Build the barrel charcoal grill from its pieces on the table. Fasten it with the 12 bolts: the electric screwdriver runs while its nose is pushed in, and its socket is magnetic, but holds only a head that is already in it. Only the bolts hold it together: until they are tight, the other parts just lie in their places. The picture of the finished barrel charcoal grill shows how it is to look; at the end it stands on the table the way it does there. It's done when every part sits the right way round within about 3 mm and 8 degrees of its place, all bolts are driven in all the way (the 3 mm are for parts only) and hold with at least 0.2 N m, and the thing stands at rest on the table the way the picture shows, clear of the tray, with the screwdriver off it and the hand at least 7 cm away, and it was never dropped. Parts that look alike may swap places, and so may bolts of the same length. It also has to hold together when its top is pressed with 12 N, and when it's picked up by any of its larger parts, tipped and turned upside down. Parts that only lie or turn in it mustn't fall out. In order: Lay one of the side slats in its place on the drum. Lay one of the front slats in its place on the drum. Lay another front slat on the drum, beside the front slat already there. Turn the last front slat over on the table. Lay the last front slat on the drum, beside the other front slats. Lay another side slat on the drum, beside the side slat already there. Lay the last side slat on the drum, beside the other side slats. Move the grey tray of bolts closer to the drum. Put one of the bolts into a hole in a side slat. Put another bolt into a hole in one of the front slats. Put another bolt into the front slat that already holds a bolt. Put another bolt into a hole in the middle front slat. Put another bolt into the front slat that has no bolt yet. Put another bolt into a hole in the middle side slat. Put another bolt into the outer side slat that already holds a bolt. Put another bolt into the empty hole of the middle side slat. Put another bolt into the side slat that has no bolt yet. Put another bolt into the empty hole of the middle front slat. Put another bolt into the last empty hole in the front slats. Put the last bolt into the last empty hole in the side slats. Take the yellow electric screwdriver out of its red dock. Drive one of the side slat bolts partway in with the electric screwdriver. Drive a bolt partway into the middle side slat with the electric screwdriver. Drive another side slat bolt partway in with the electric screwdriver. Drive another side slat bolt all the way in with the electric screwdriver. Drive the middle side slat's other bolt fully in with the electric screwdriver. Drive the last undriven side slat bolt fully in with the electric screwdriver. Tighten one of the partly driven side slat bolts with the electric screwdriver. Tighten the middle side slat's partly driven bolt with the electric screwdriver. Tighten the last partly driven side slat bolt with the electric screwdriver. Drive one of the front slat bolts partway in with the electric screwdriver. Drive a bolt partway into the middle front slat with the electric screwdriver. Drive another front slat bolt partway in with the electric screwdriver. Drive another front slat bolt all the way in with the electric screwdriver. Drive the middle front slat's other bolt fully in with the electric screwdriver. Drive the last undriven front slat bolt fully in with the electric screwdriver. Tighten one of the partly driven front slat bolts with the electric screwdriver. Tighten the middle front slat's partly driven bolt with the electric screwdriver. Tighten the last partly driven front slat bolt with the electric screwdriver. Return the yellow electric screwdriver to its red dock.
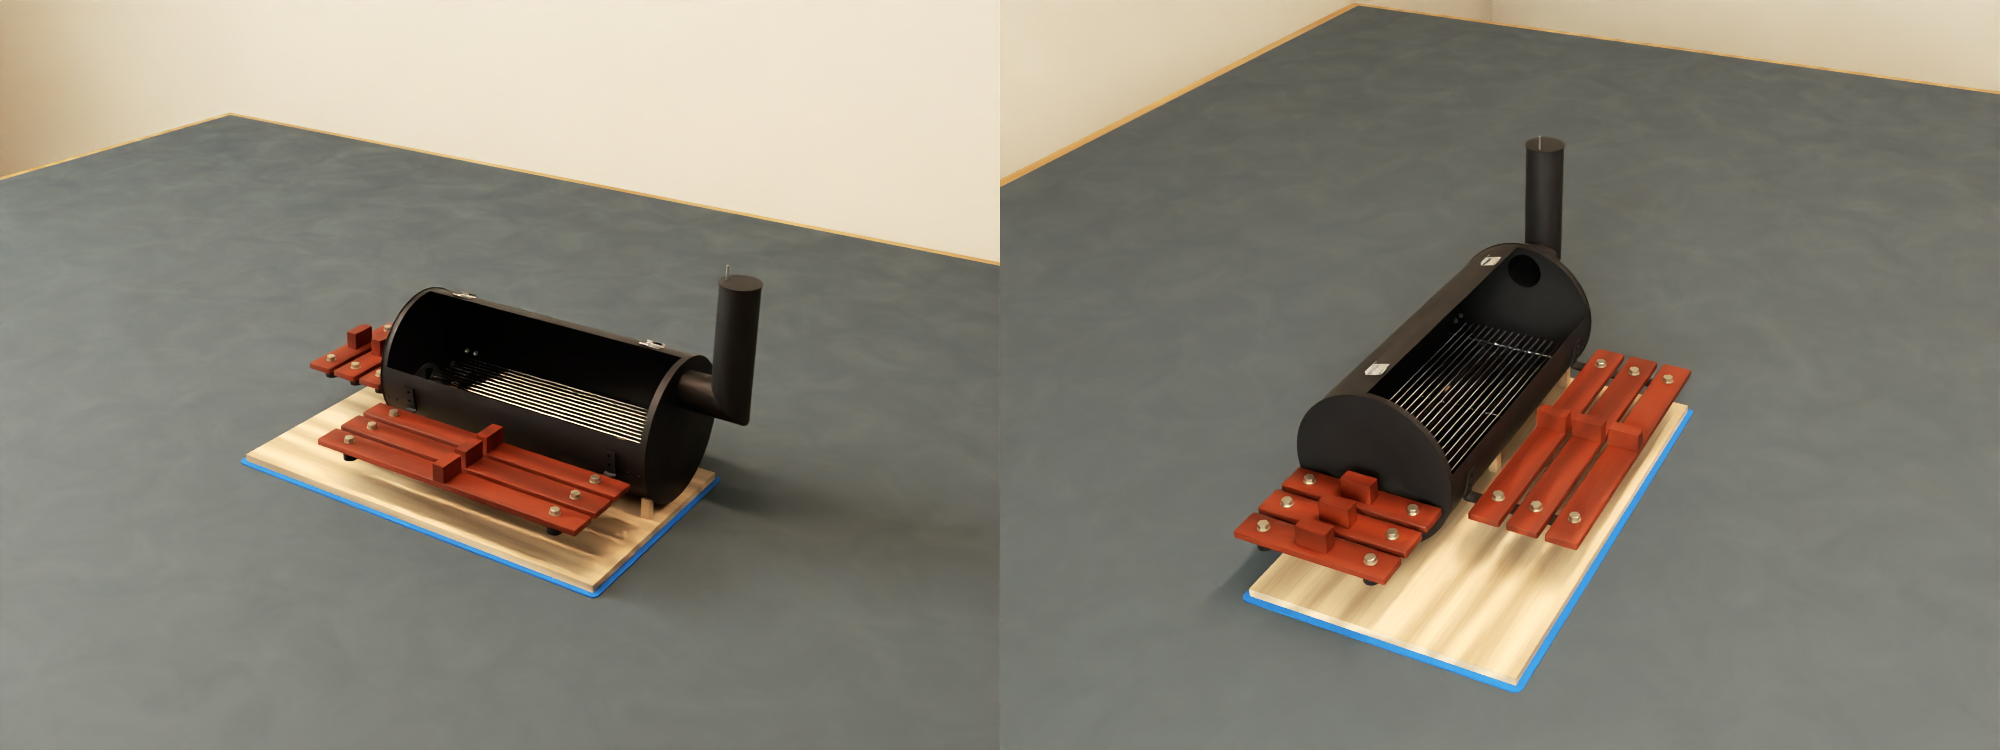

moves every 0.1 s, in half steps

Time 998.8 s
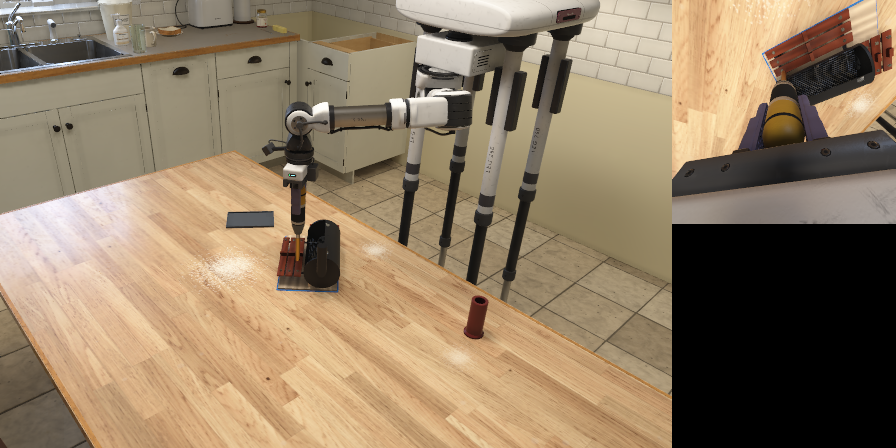C530 R486665556500600500522500598036e576604569

R502452568
R502470587e505480505
R501488593
R501504595
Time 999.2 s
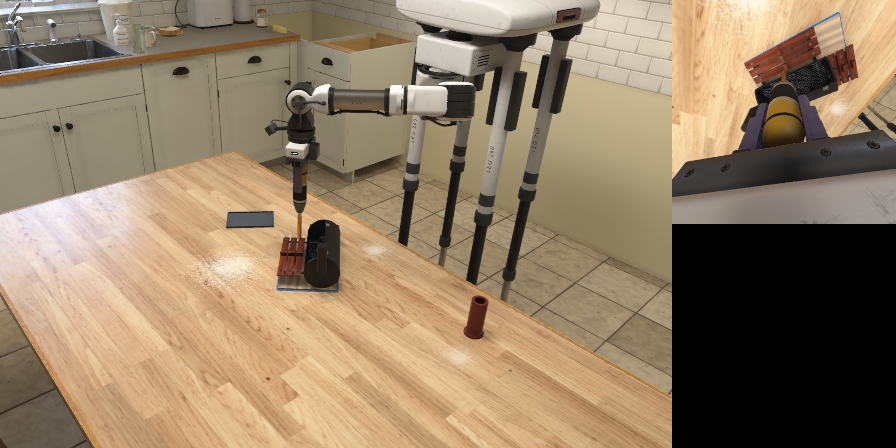C530 R486660575500600499522501598036e577599570

R501514591
R501532575
R502546554
R502546530
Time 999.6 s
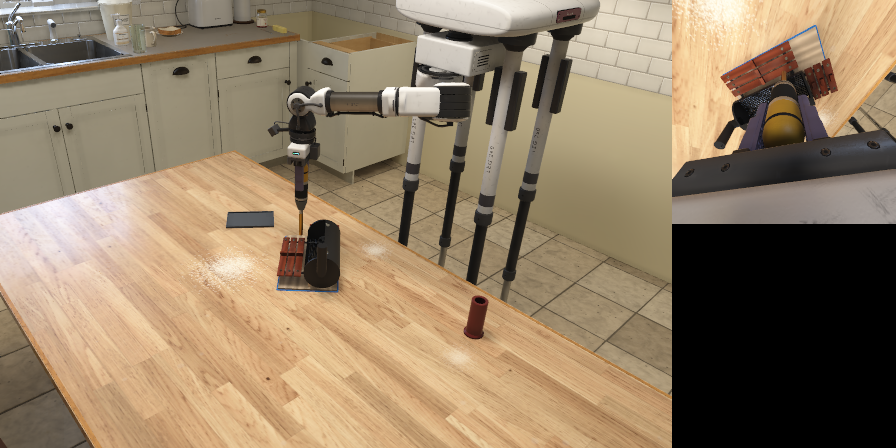C530 R486668589500600500522500597036e574599570

R499532510
R500514502
hold
hold
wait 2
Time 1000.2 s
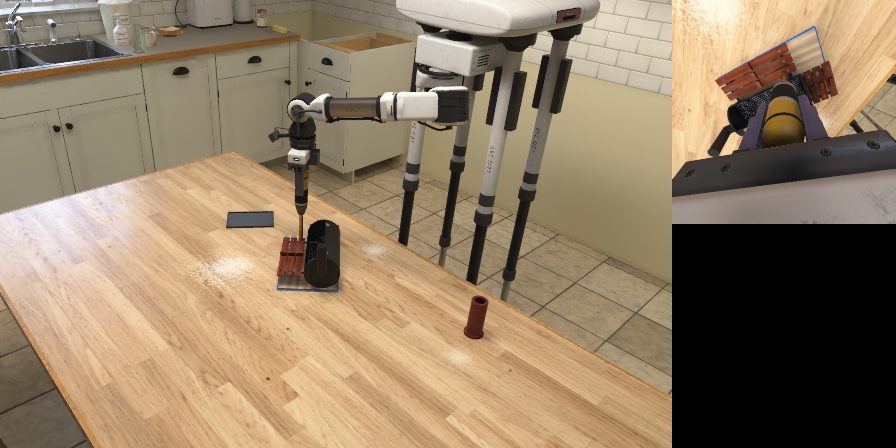C530 R486671590500600500522500598036e574601569

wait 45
R500498502
R501500506
R501502510
R502504512
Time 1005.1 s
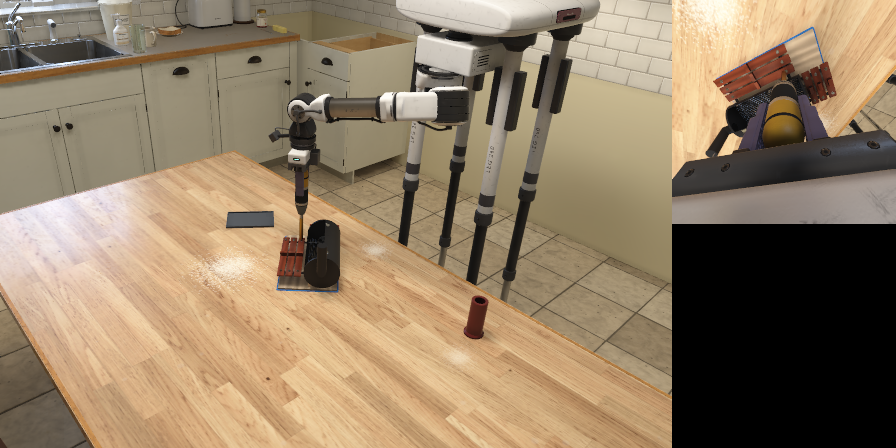C530 R486672591500600500522500598036e574601569

R501504510
R501502506
R501502504
R500502502
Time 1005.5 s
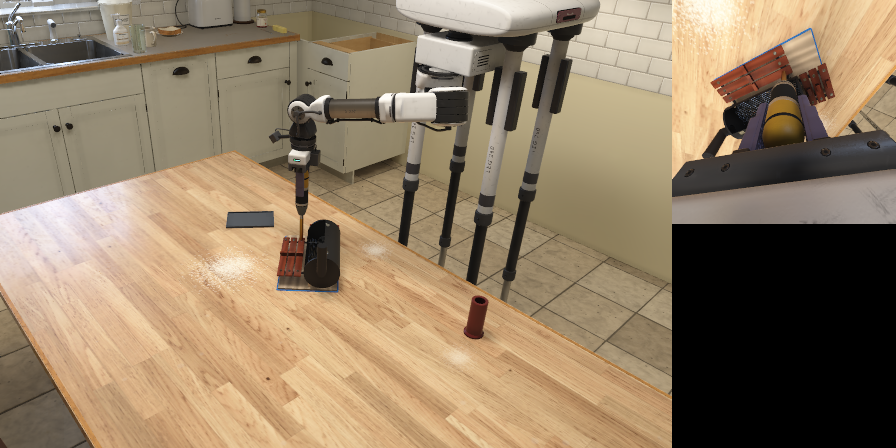C530 R486673592500600500522500598036e573602569

R500502500
R500502500
R500502500
R500502500
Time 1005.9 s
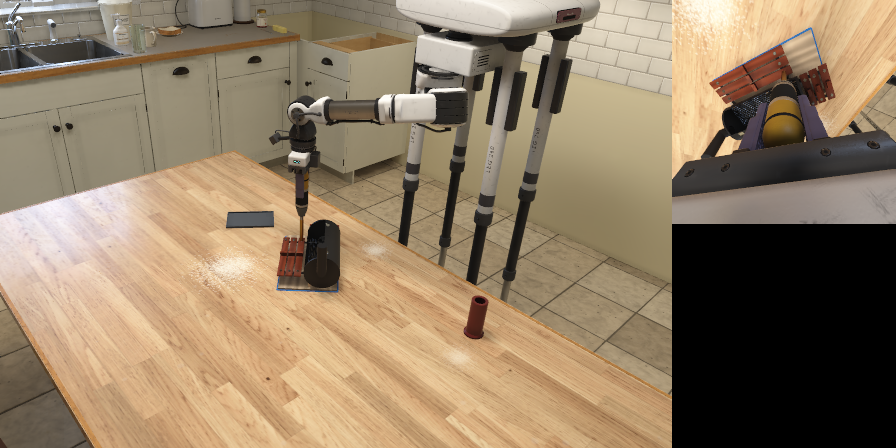C530 R486674592500600500522500598036e573602569

R500502500
R500504500
R500506500
hold
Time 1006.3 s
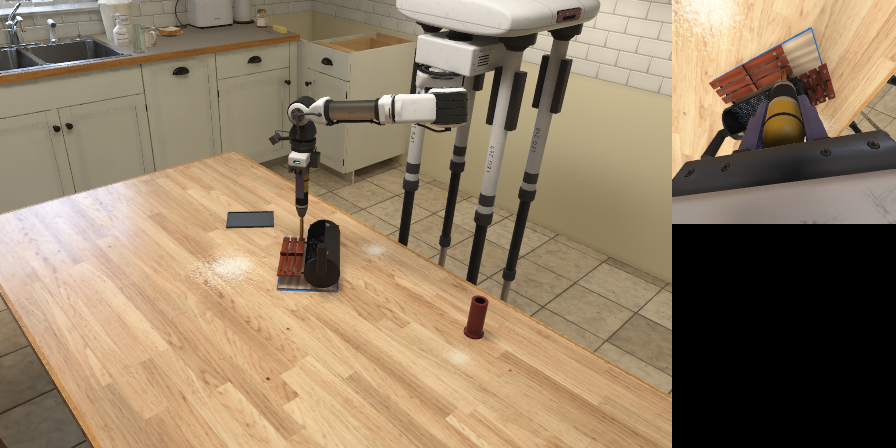C530 R486674592500600500522500598036e573602569

R500504498
R500504498
hold
R502504500
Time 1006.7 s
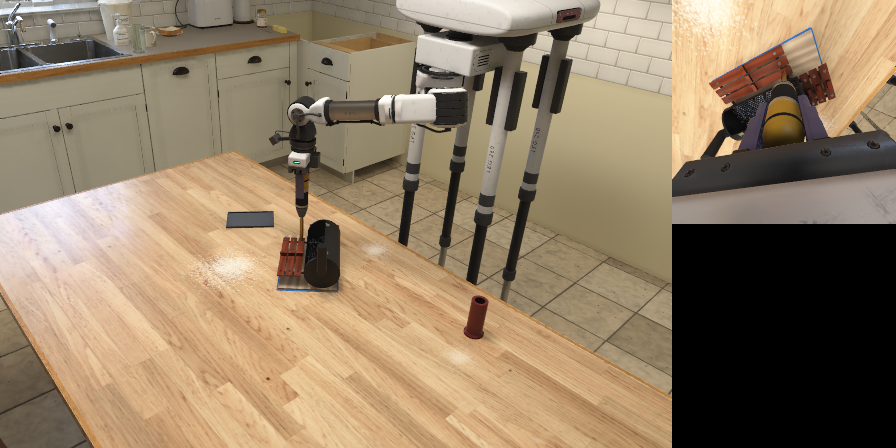C530 R486674592500600500522500598036e573603569

hold
R502504502
hold
R500506502
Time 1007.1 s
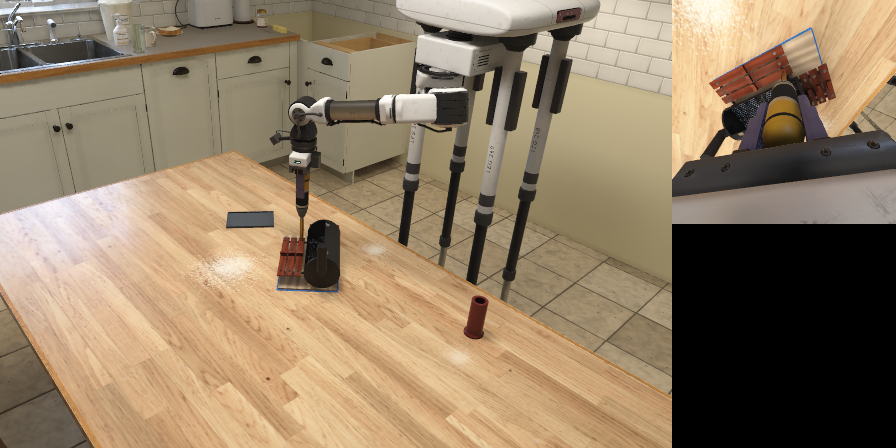C530 R487674592499600499522501598036e573602569

hold
R498504500
R498504500
hold
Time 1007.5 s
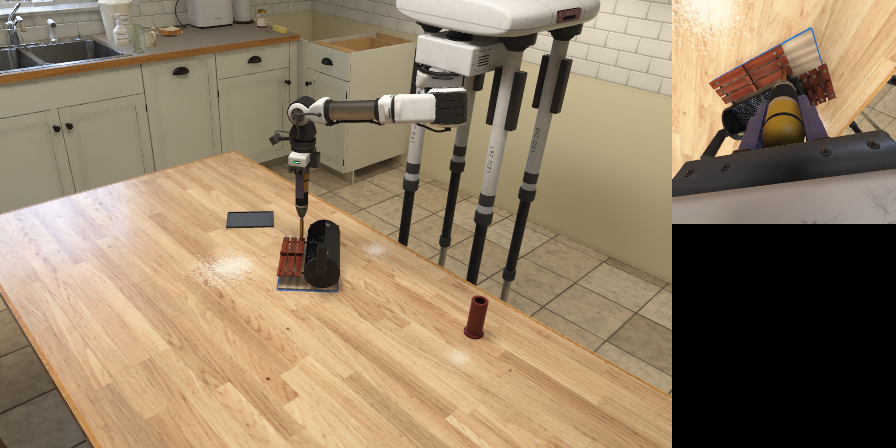C530 R486674592500600499522501598036e573602569

R500506500
hold
hold
R500506500
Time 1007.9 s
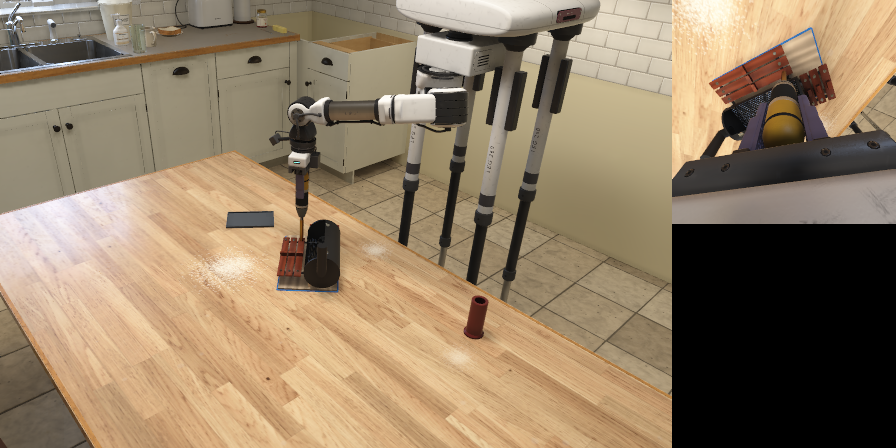C530 R486675592500600500522500598036e573602569

hold
R500506500
hold
R500506500
